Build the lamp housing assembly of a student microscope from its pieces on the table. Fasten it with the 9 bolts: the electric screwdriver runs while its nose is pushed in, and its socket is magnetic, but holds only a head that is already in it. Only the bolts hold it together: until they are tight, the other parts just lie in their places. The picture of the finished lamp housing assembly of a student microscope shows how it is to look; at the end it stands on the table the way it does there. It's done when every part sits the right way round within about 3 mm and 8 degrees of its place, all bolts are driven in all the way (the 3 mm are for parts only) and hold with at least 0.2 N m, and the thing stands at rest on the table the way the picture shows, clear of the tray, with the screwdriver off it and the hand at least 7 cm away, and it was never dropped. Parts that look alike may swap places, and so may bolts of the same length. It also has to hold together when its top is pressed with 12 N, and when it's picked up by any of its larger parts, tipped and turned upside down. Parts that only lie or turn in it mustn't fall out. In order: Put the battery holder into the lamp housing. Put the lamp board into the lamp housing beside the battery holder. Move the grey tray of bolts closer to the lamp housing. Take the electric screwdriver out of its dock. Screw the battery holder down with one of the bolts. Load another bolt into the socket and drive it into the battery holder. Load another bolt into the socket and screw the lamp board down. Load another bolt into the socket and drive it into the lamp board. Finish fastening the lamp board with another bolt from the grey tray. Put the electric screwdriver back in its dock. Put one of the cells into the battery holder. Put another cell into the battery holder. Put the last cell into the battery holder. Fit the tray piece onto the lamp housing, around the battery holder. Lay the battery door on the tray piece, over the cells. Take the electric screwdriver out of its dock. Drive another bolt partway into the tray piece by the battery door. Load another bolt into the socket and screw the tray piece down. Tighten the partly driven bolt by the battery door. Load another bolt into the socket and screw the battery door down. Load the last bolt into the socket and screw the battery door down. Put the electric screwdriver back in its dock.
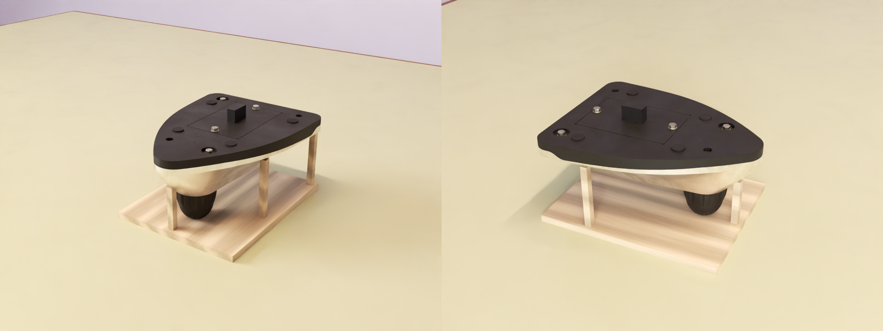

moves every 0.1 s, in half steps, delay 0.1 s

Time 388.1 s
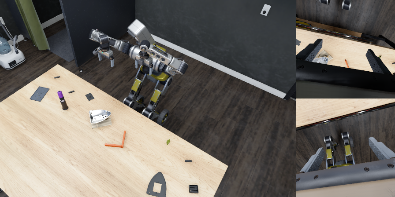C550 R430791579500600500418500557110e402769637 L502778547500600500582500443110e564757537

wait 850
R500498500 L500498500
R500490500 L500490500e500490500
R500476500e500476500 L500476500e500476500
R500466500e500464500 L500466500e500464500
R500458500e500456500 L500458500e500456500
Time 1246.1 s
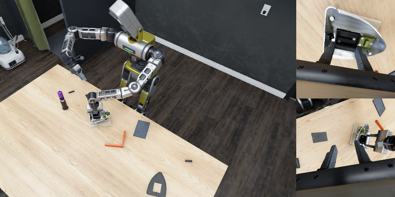C550 R391806546550582474557446438044e362762633 L418846492501600501597499523055e487784508

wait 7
L500496500500500500497
L500492500
L500492498500500502497
L498498498
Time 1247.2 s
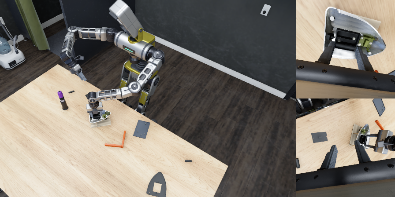C550 R391806546550582474557446438044e362762633 L418845492501600501597499523052e487784508

L498504500500500502497
L500510500
L500510500500500500497
L500508500
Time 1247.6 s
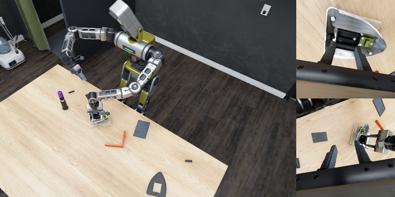C550 R391806546550582474557446438044e362762633 L417845492499600501597500523046e488784508

hold
L500504500
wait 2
L500504500500500500503
hold
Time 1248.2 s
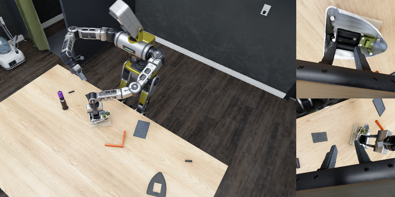C550 R391806546550582474557446438044e362762633 L417846492500600501597500523043e487784508

L500506500500500500497
L500504500
hold
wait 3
L500504500500500500503
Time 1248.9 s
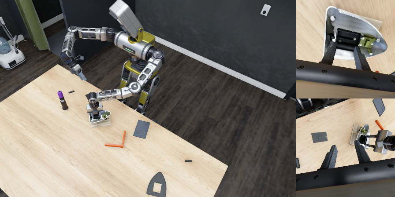C550 R391806546550582474557446438044e362762633 L417846492500600500597500523043e487784508

L500504500500500500503
L500504500500500500497
hold
hold
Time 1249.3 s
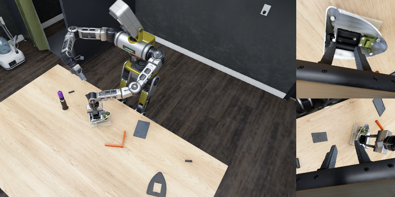C550 R391806546550582474557446438044e362762633 L417846492500600500597500523043e487784508

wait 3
L500504500500500500503
L500504500500500500503
L502504500500500500497
hold
